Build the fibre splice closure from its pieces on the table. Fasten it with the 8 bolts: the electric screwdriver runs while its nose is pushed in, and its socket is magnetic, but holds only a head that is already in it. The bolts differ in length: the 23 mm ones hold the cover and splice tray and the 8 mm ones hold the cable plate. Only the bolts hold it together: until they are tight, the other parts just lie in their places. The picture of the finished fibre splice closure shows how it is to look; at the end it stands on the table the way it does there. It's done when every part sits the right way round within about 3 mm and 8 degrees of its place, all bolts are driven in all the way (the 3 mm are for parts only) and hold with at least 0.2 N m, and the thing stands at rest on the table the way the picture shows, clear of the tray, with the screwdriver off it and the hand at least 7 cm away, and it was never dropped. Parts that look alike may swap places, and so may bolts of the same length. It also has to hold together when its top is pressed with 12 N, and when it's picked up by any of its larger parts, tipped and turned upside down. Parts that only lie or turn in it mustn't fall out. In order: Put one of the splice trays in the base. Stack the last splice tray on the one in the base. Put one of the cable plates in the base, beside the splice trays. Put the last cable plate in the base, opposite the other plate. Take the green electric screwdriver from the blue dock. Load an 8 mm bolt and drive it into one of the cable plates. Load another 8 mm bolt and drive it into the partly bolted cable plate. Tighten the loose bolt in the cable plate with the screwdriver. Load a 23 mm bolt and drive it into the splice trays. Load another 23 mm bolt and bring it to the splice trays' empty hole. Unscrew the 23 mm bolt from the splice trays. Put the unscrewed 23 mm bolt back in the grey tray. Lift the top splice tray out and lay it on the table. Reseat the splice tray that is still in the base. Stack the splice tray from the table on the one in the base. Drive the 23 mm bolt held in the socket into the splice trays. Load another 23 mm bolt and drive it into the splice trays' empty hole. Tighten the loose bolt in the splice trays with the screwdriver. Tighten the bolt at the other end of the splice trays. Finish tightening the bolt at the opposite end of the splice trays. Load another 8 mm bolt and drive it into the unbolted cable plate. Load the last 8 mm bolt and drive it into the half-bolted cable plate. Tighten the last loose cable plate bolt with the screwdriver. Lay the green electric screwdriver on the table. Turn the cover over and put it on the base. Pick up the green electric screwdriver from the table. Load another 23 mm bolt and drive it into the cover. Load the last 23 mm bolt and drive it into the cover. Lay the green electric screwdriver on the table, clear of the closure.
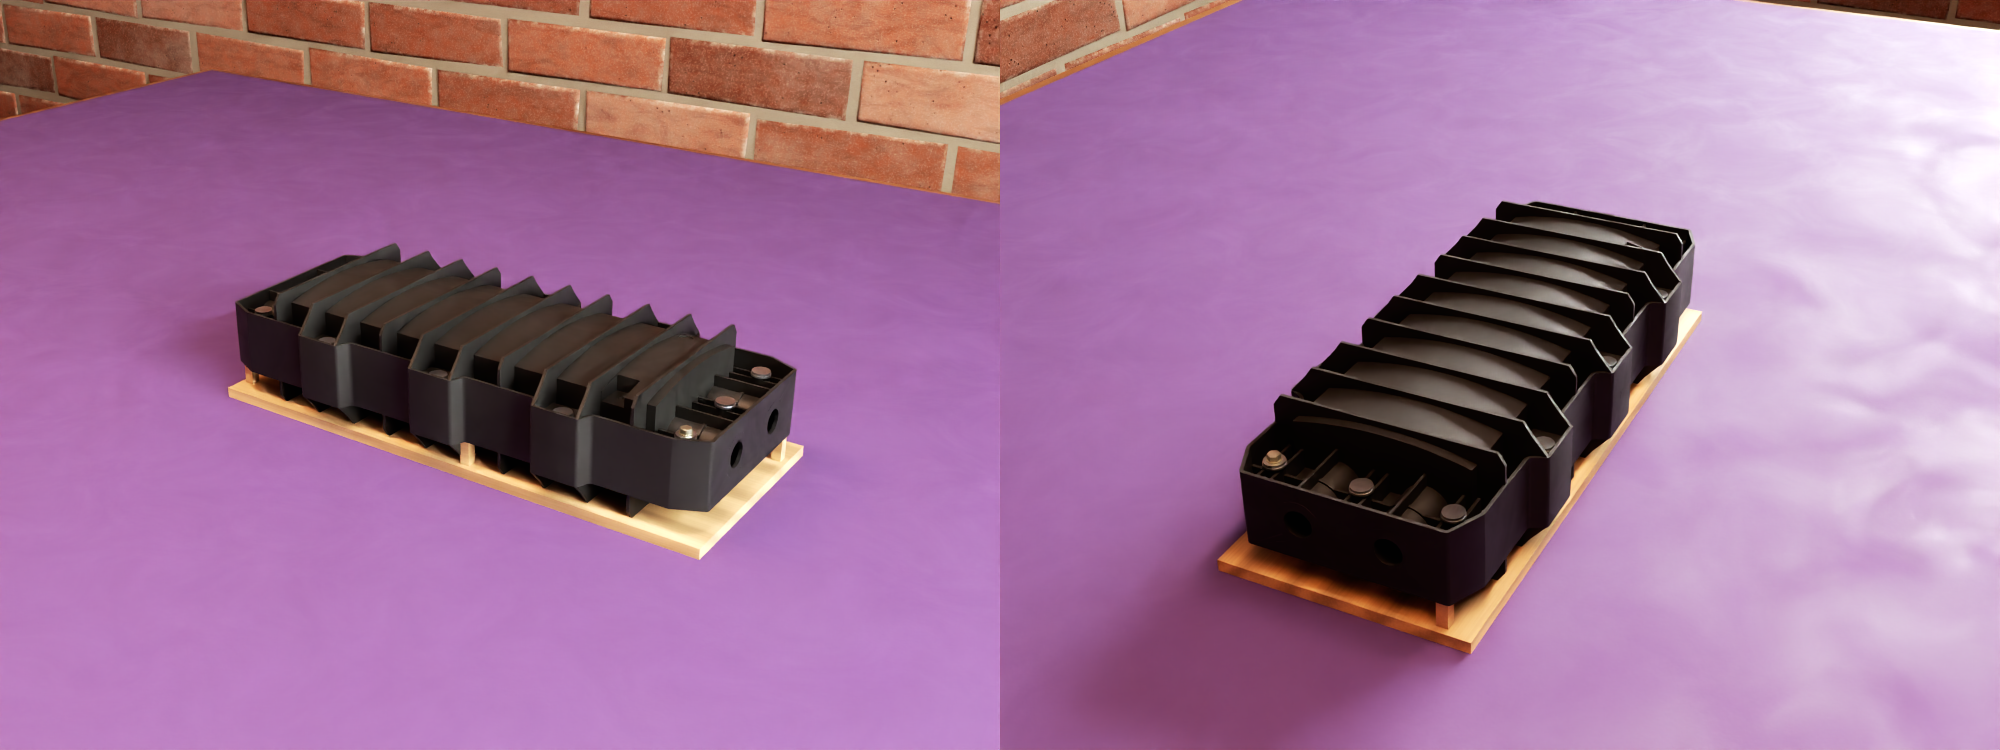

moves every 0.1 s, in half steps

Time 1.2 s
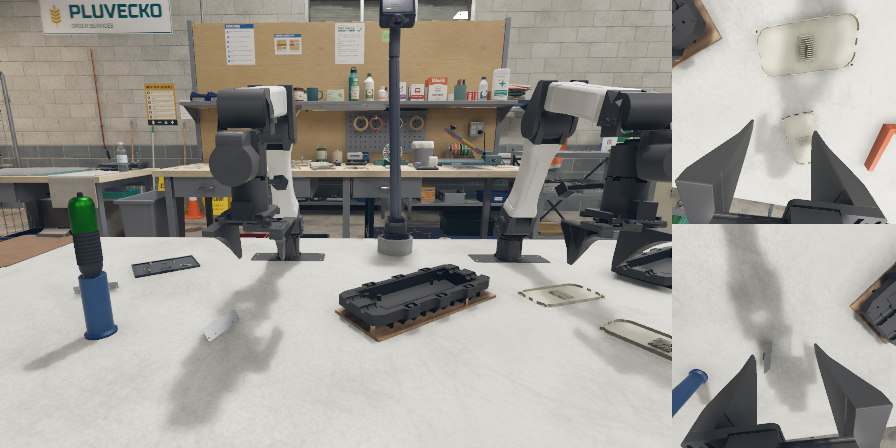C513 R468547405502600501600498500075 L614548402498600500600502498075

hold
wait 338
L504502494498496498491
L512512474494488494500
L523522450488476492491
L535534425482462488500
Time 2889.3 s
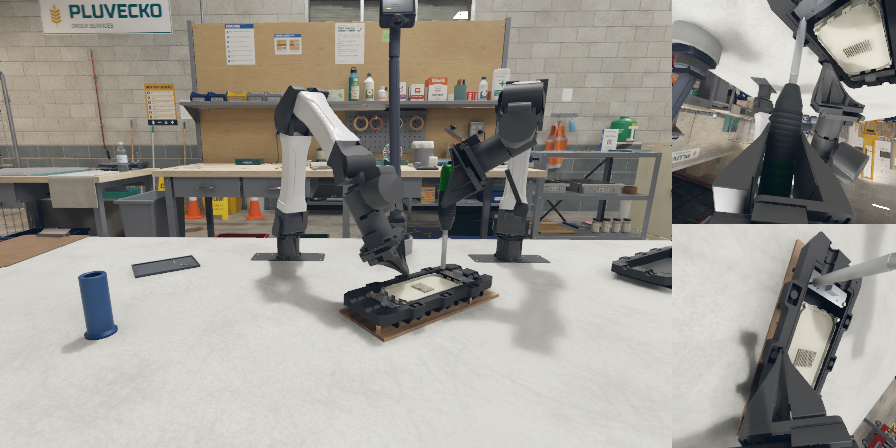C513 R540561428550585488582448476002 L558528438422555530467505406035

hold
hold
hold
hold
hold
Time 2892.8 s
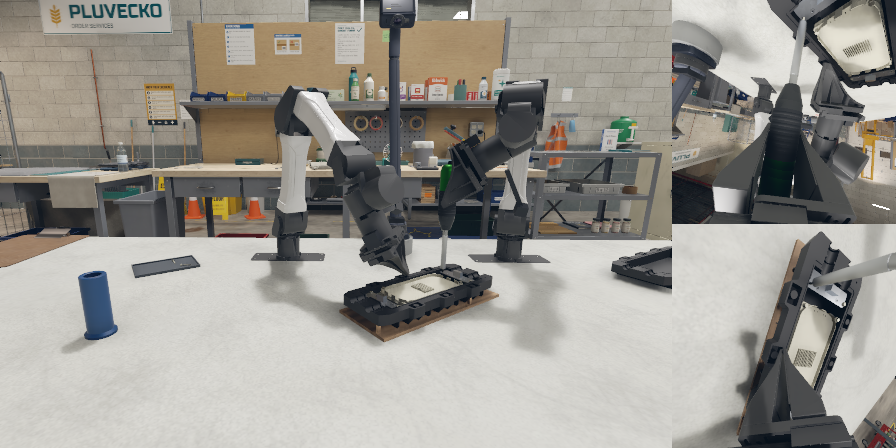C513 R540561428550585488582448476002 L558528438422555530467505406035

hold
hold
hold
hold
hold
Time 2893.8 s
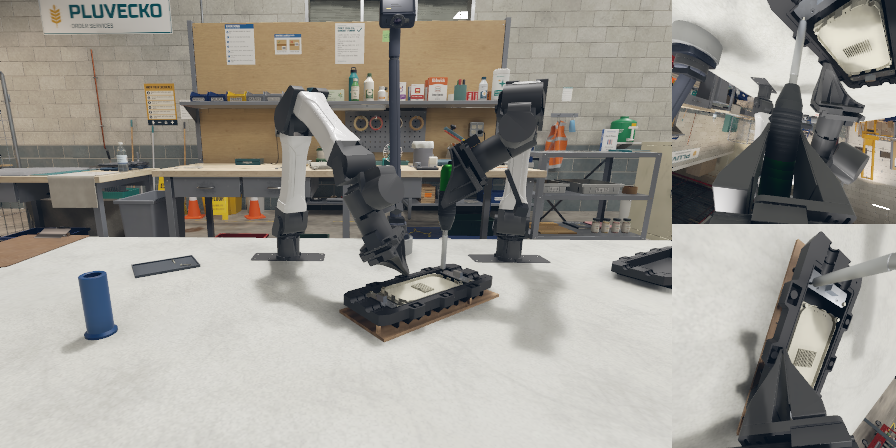C513 R540561428550585488582448476002 L558528438422555530467505406035

hold
hold
hold
hold
hold
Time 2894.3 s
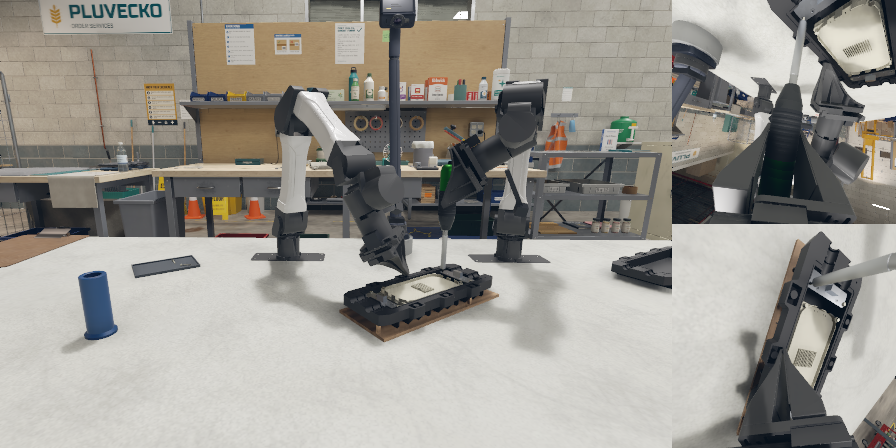C513 R540561428550585488582448476002 L558528438422555530467505406035

hold
hold
hold
hold
hold
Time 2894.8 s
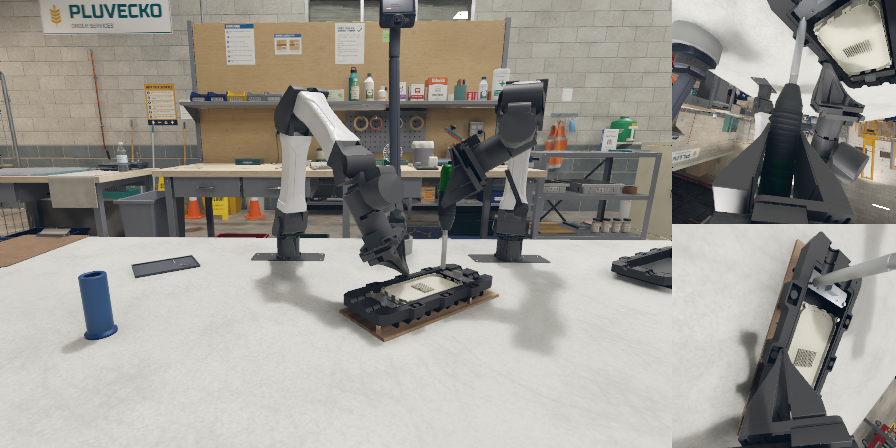C513 R540561428550585488582448476002 L558528438422555530467505406035

hold
hold
hold
hold
hold
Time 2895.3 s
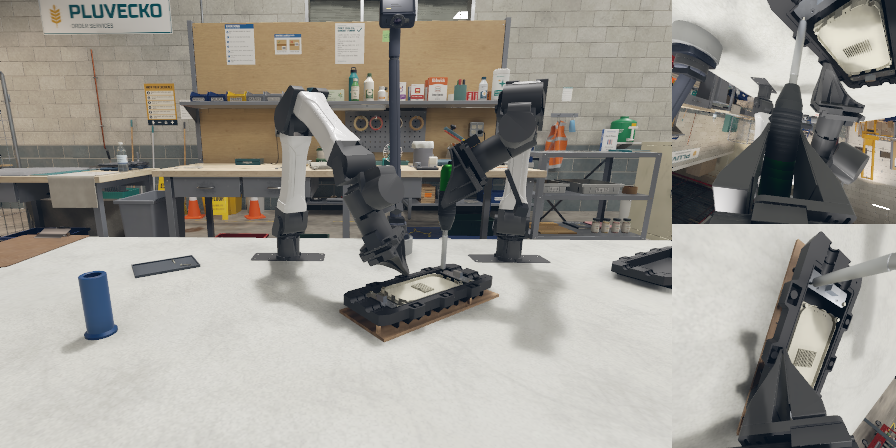C513 R540561428550585488582448476002 L558528438422555530467505406035

hold
L484476502502502514500
L482466508504502516500
L482462510504502518500
L484466506500502516500
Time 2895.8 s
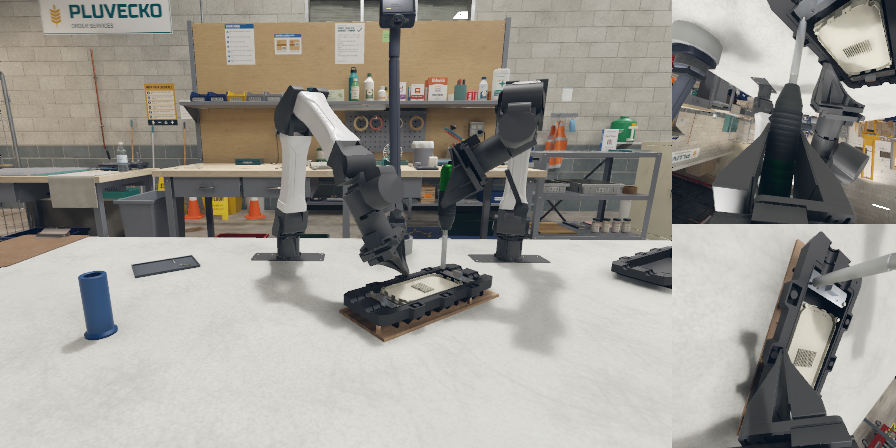C513 R540561428550585488582448476002 L558528438422555530467505406035

L488470502498502514500
hold
hold
hold
hold
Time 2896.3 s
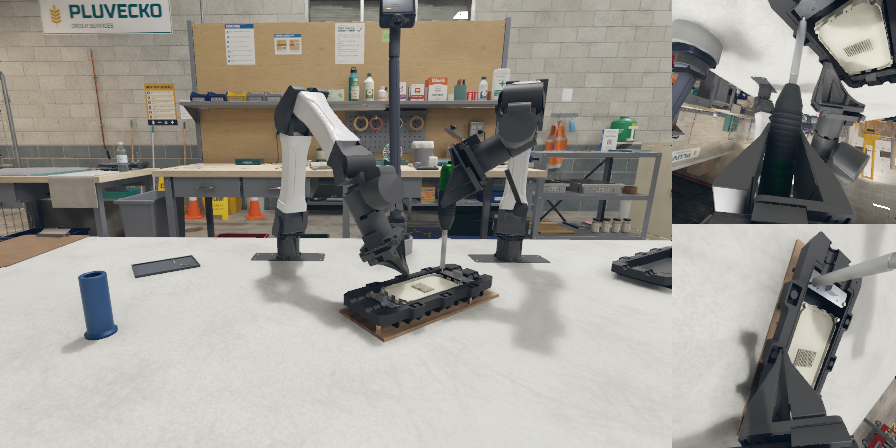C513 R540561428550585488582448476002 L558528438422555530467505406035

hold
hold
hold
hold
hold
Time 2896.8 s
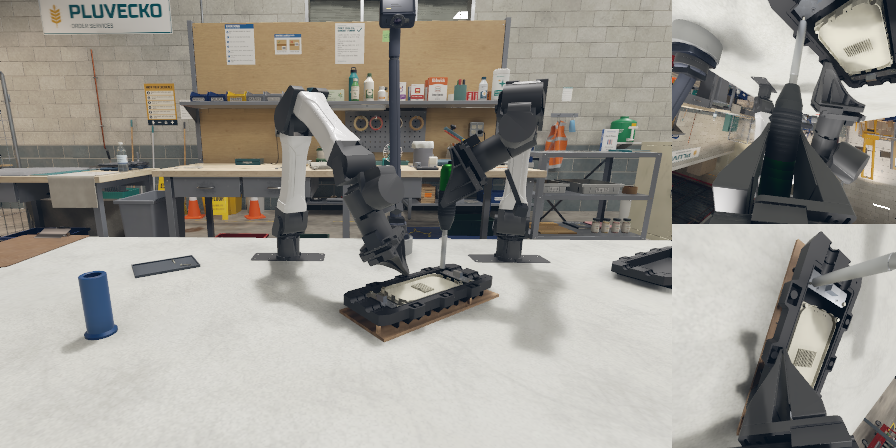C513 R540561428550585488582448476002 L558528438422555530467505406035

hold
hold
hold
hold
hold
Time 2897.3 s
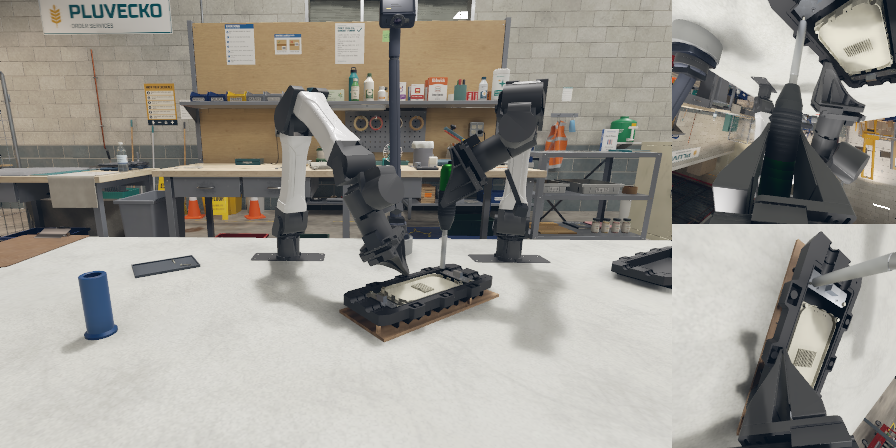C513 R540561428550585488582448476002 L558528438422555530467505406035

hold
hold
hold
hold
hold
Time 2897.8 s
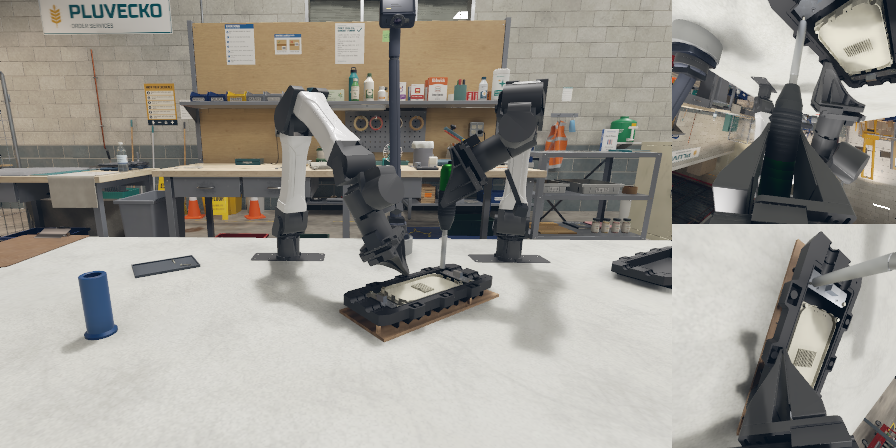C513 R540561428550585488582448476002 L558528438422555530467505406035

hold
hold
hold
hold
hold
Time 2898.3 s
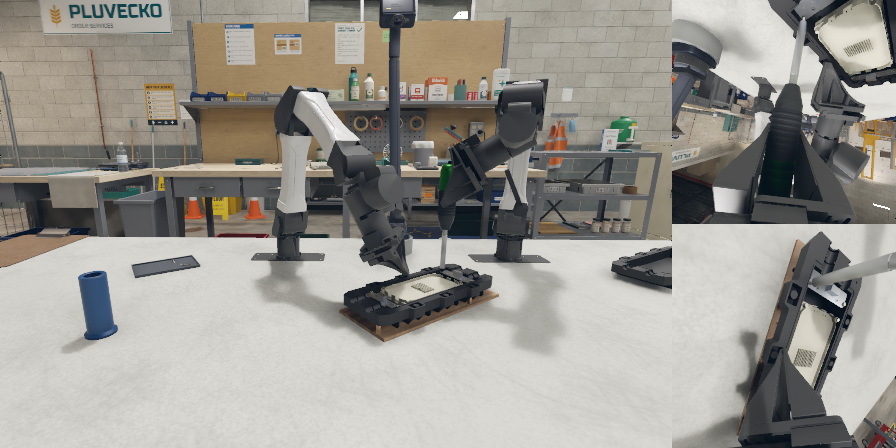C513 R540561428550585488582448476002 L558528438422555530467505406035

hold
hold
hold
hold
hold
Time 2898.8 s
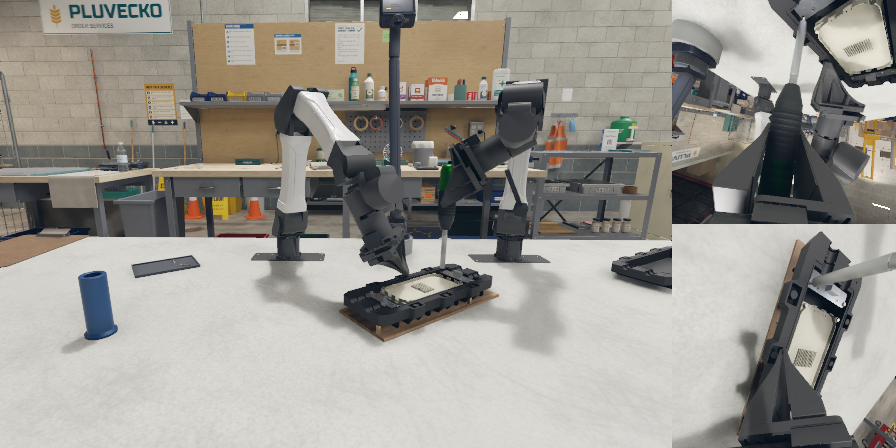C513 R540561428550585488582448476002 L558528438422555530467505406035

hold
hold
hold
hold
hold
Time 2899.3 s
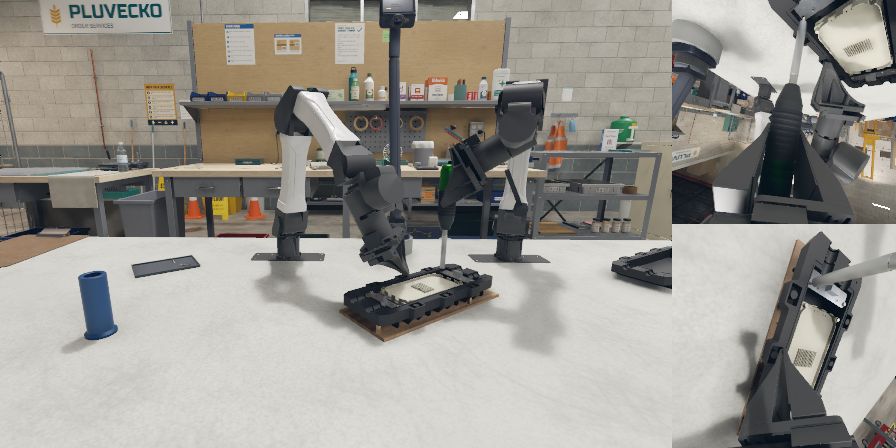C513 R540561428550585488582448476002 L558528438422555530467505406035

hold
hold
hold
hold
hold
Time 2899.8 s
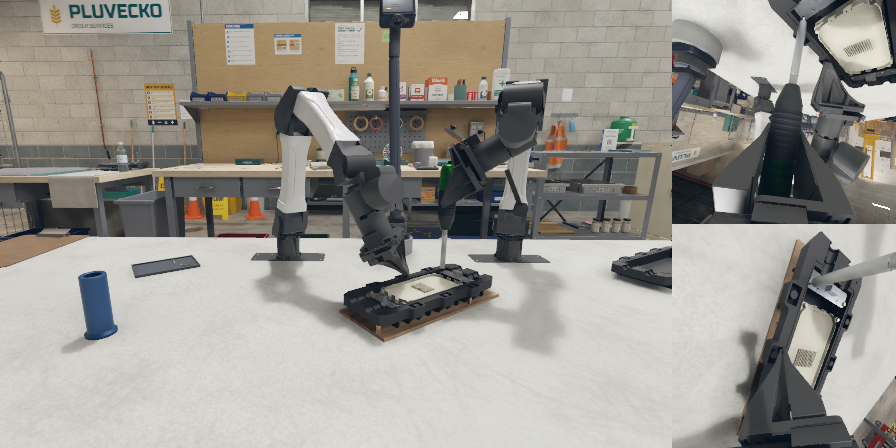C513 R540561428550585488582448476002 L558528438422555530467505406035

hold
hold
hold
hold
hold
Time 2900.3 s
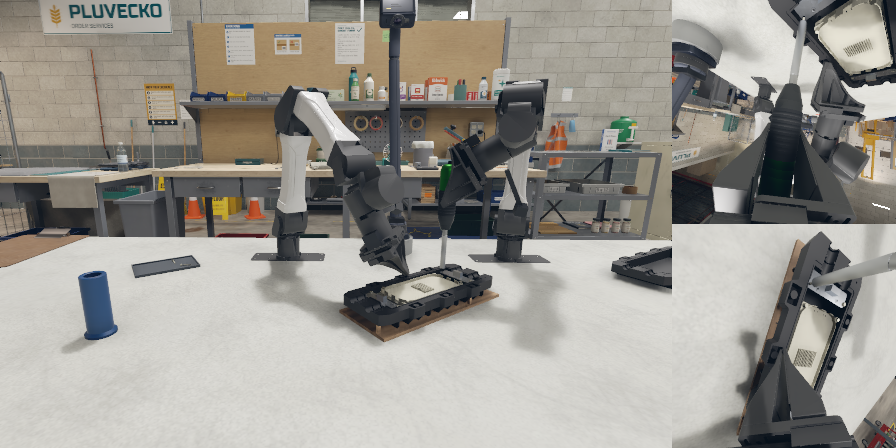C513 R540561428550585488582448476002 L558528438422555530467505406035

hold
hold
hold
hold
hold
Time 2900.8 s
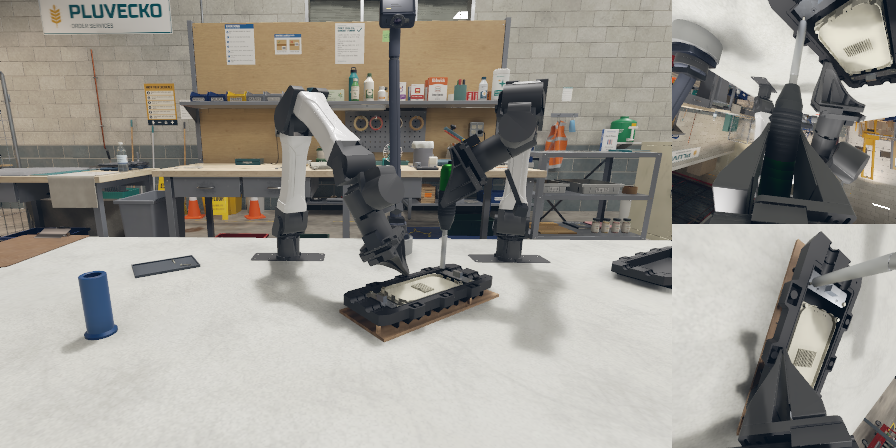C513 R540561428550585488582448476002 L558528438422555530467505406035

hold
hold
hold
hold
hold
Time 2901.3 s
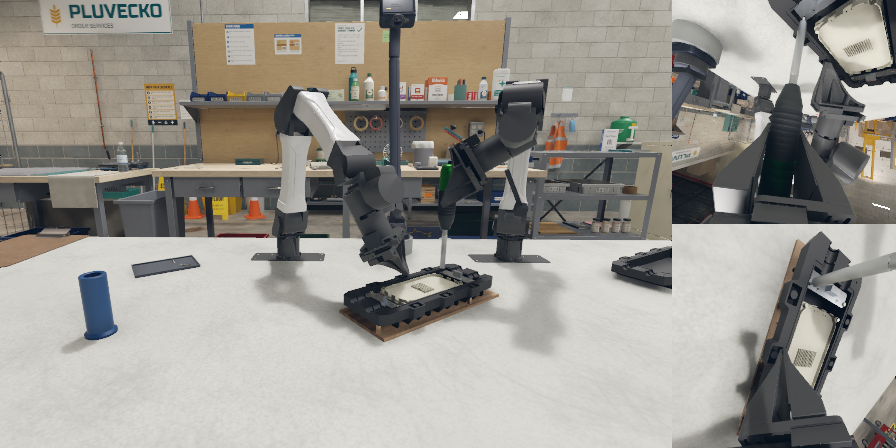C513 R540561428550585488582448476002 L558528438422555530467505406035

hold
hold
hold
hold
hold
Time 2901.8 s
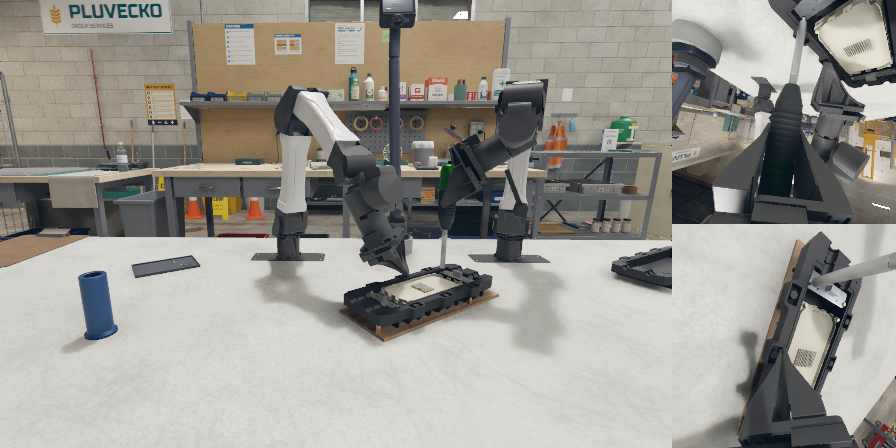C513 R540561428550585488582448476002 L558528438422555530467505406035

hold
hold
hold
hold
hold
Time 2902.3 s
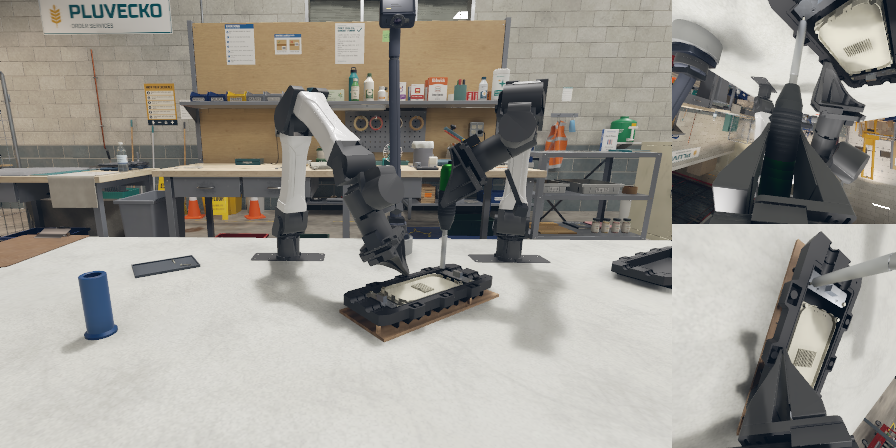C513 R540561428550585488582448476002 L558528438422555530467505406035

hold
hold
L488474502498502512500
L488482500500502510500
L488490496502502508500
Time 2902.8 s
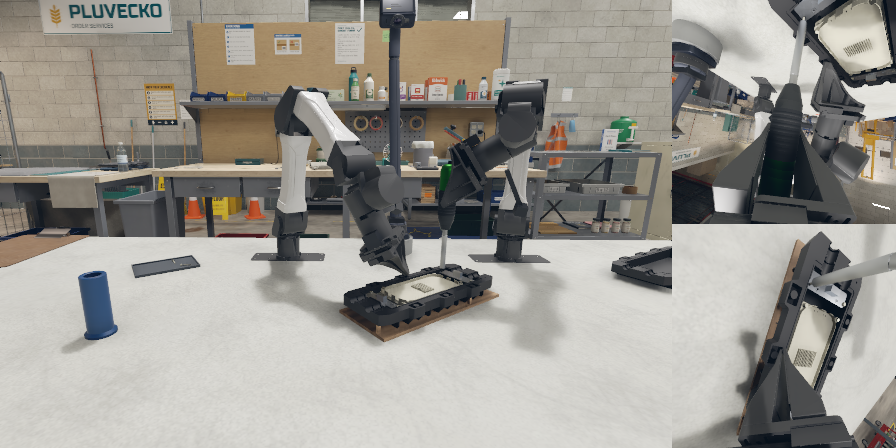C513 R540561428550585488582448476002 L558528438422555530467505406035

L488494496504502508500
L488496496
L488494498504502508500
L488490498
hold
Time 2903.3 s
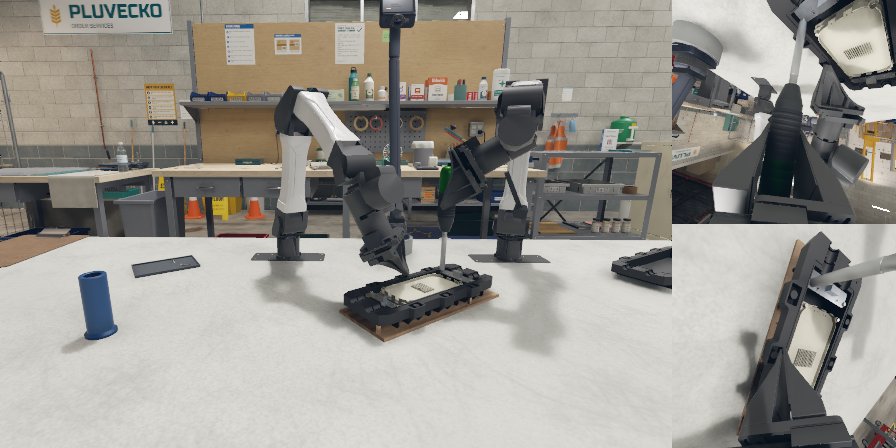C513 R540561428550585488582448476002 L558529437422555531467506406035

hold
hold
hold
hold
hold
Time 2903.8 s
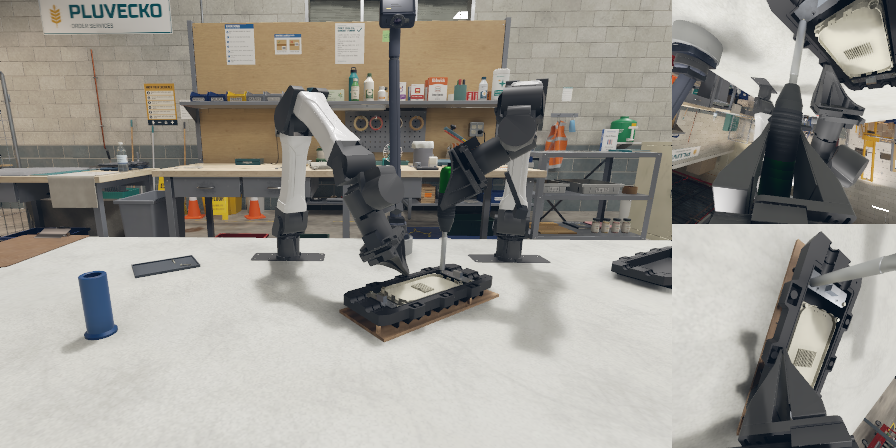C513 R540561428550585488582448476002 L558529437422555531467506406035

hold
hold
hold
hold
hold
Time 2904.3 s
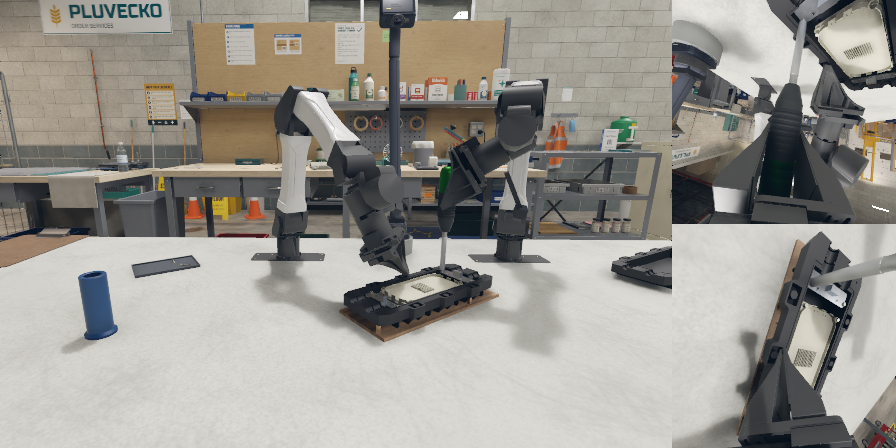C513 R540561428550585488582448476002 L558529437422555531467506406035

hold
hold
hold
hold
hold
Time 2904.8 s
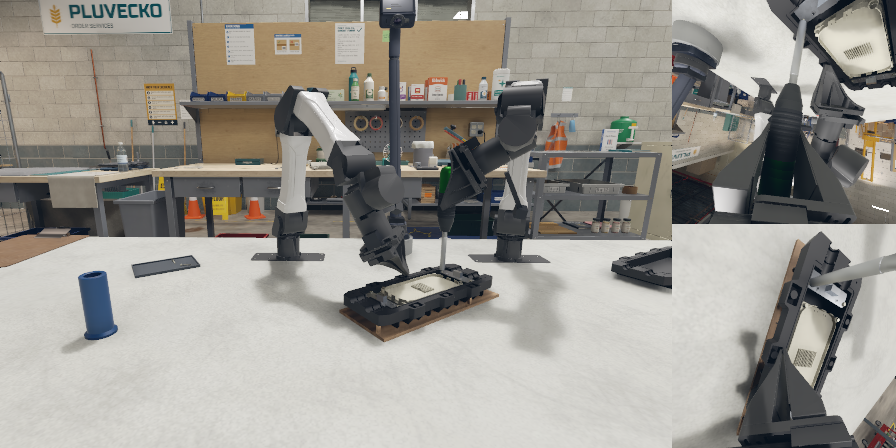C513 R540561428550585488582448476002 L558529437422555531467506406035

hold
hold
hold
hold
hold
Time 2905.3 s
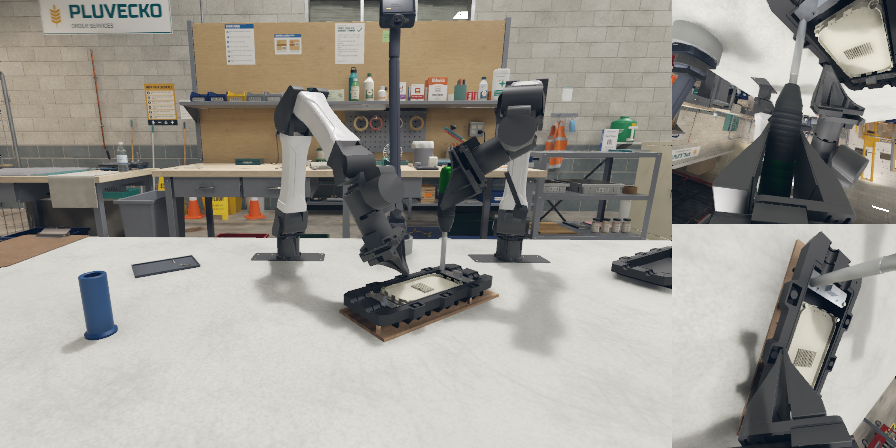C513 R540561428550585488582448476002 L558529437422555531467506406035

hold
hold
hold
hold
hold
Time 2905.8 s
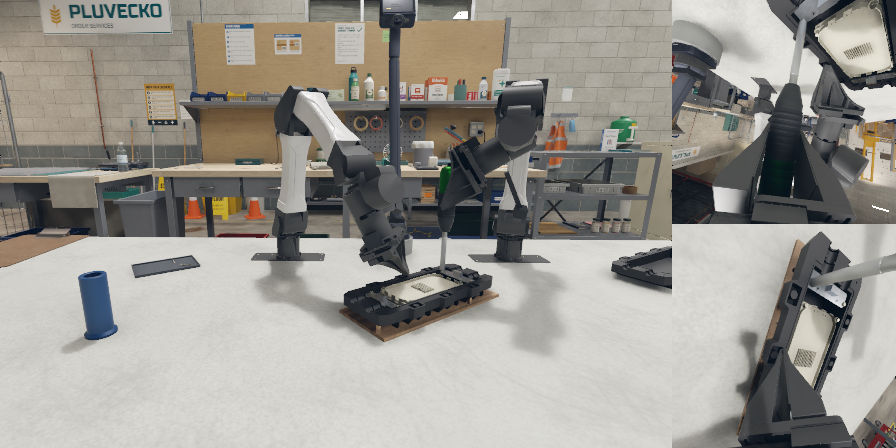C513 R540561428550585488582448476002 L558529437422555531467506406035

hold
hold
hold
hold
hold
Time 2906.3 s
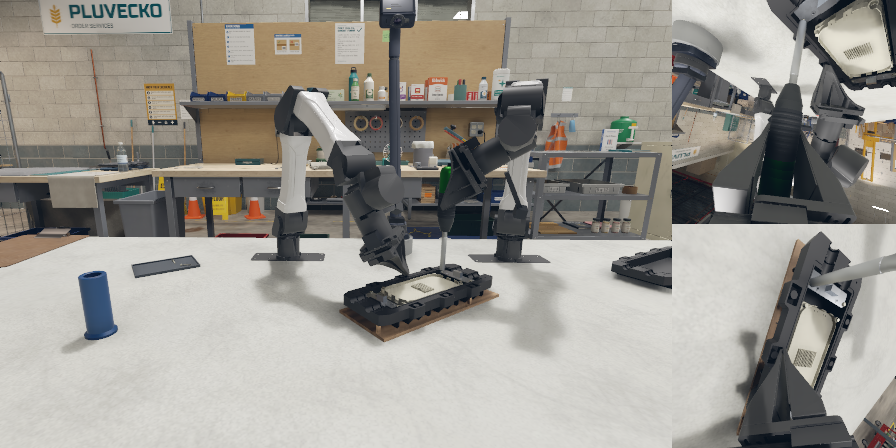C513 R540561428550585488582448476002 L558529437422555531467506406035

hold
hold
hold
hold
hold
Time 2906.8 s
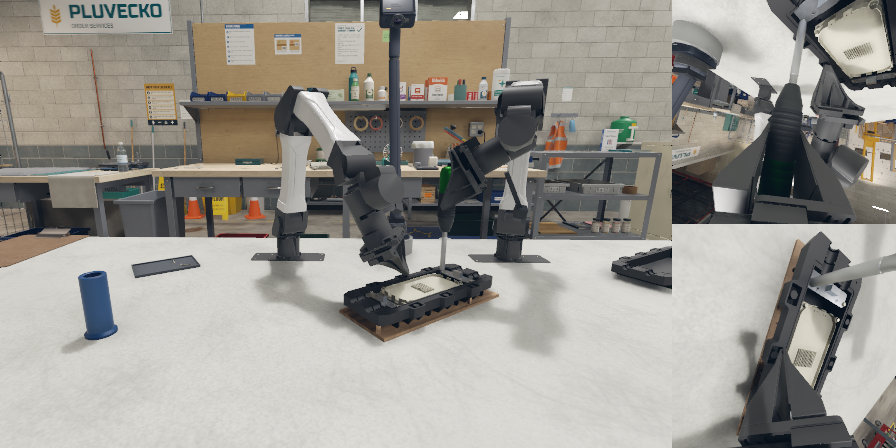C513 R540561428550585488582448476002 L558529437422555531467506406035

hold
hold
hold
hold
hold
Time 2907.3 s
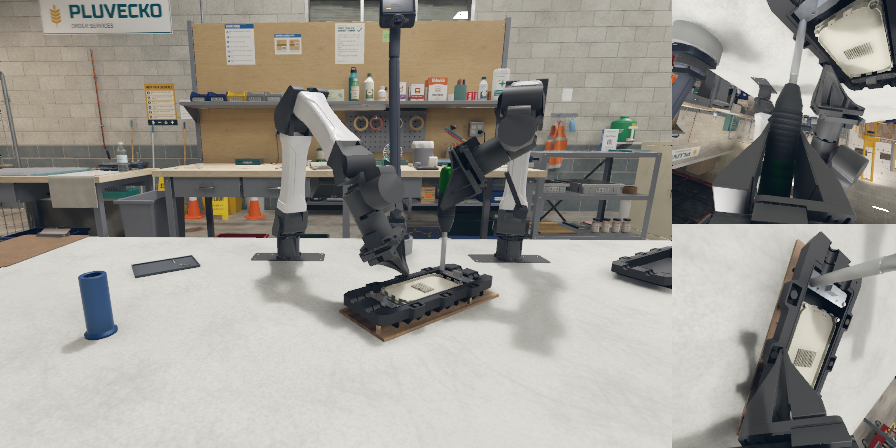C513 R540561428550585488582448476002 L558529437422555531467506406035

hold
hold
hold
hold
hold
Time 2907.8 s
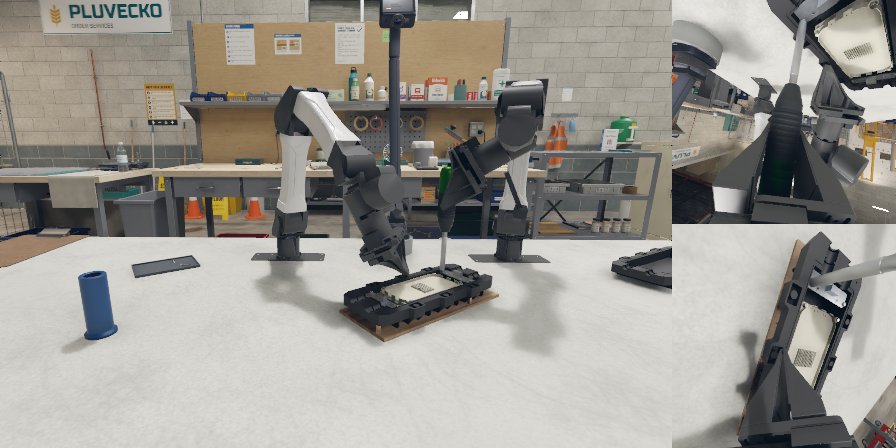C513 R540561428550585488582448476002 L558529437422555531467506406035

hold
hold
hold
hold
hold
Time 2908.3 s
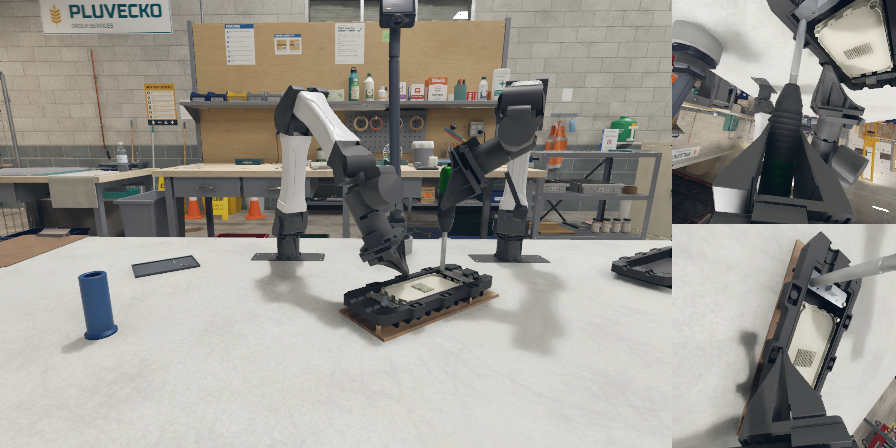C513 R540561428550585488582448476002 L558529437422555531467506406035

hold
hold
hold
hold
hold
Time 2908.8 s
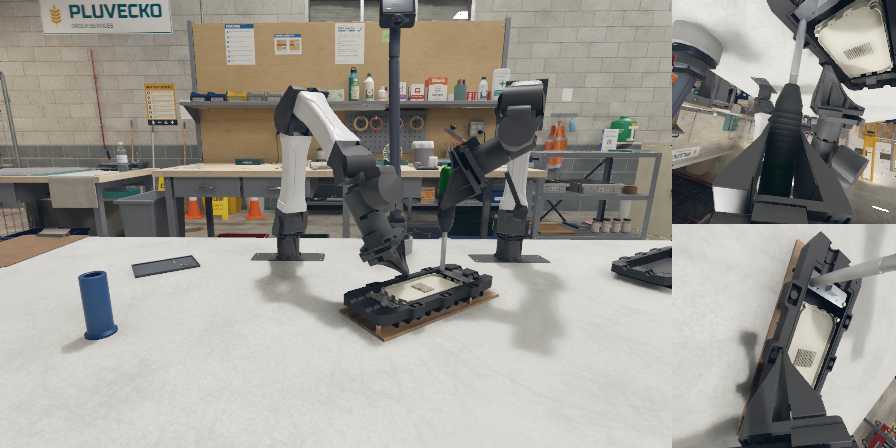C513 R540561428550585488582448476002 L558529437422555531467506406035

hold
hold
hold
hold
hold
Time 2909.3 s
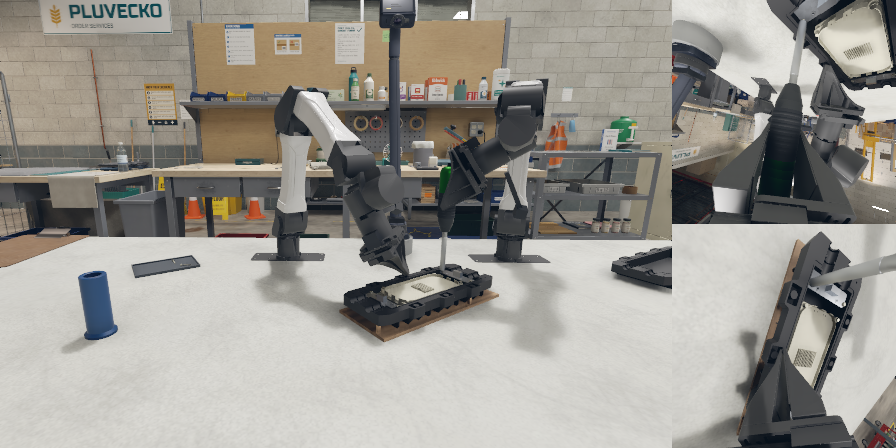C513 R540561428550585488582448476002 L558529437422555531467506406035

hold
hold
hold
hold
hold
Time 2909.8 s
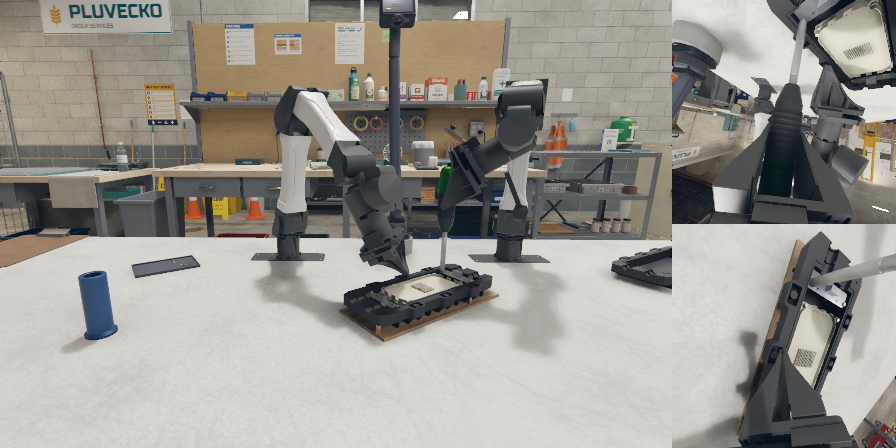C513 R540561428550585488582448476002 L558529437422555531467506406035

hold
hold
hold
hold
hold
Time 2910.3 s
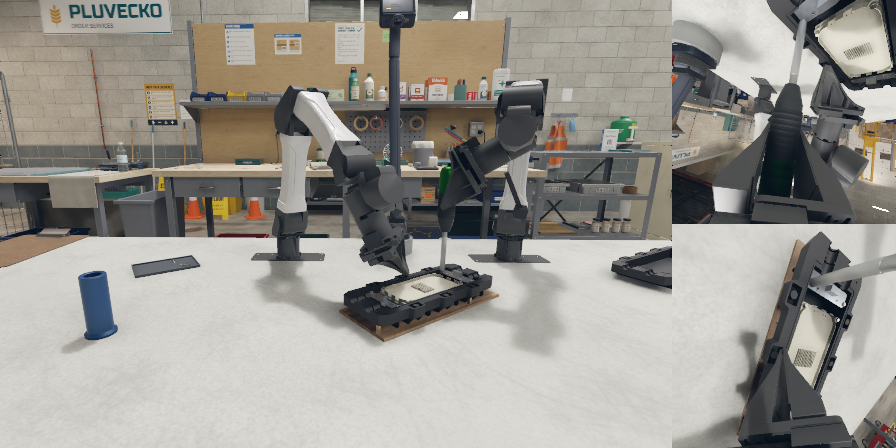C513 R540561428551585488582448476002 L558529437422555531467506406035

hold
hold
hold
hold
hold
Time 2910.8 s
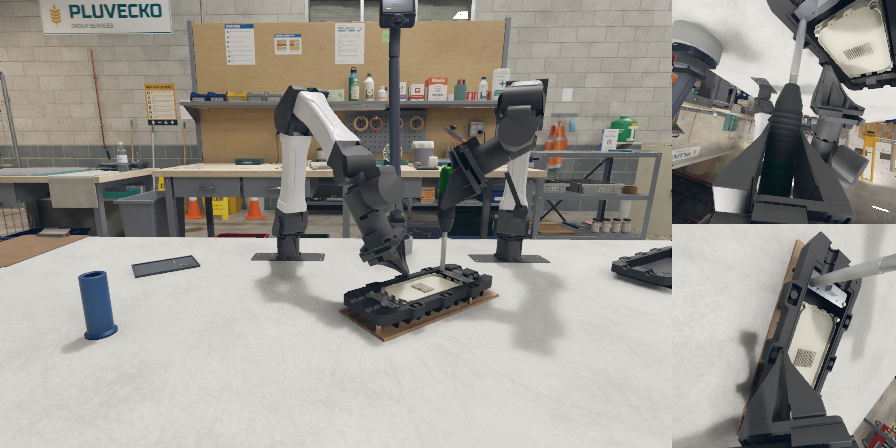C513 R540561428551585488582448476002 L558529437422555531467506406035

hold
hold
hold
hold
hold
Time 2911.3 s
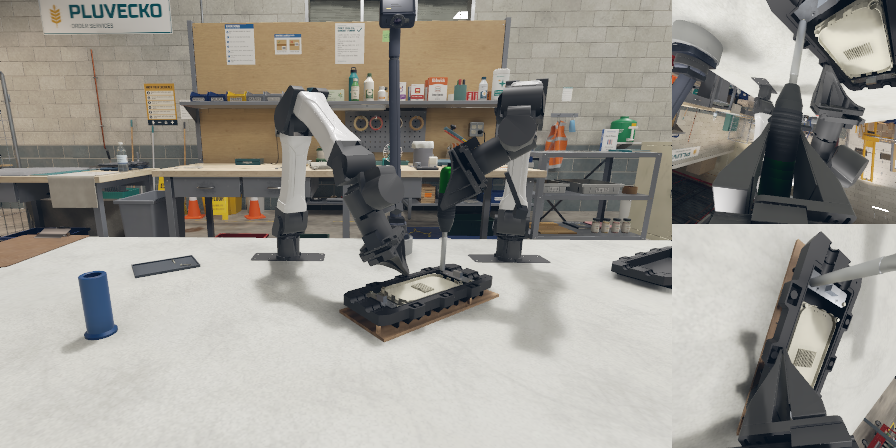C513 R540561428551585488582448476002 L558529437422555531467506406035

hold
hold
hold
hold
hold
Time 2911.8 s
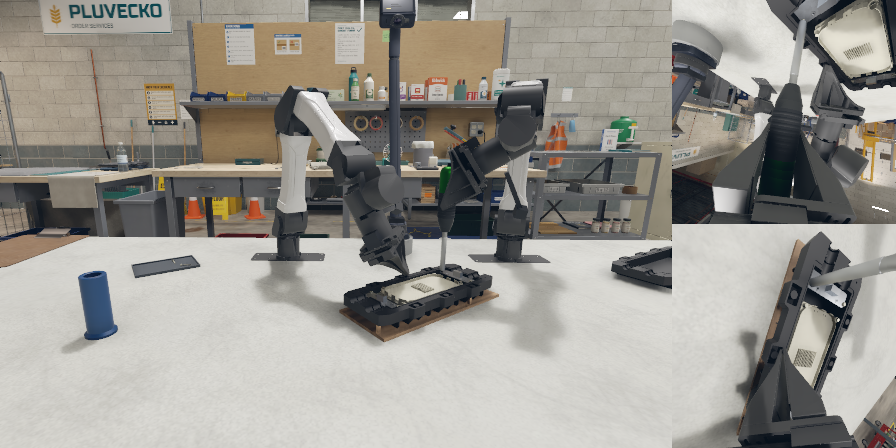C513 R540561428551585488582448476002 L558529437422555531467506406035

hold
hold
hold
hold
hold
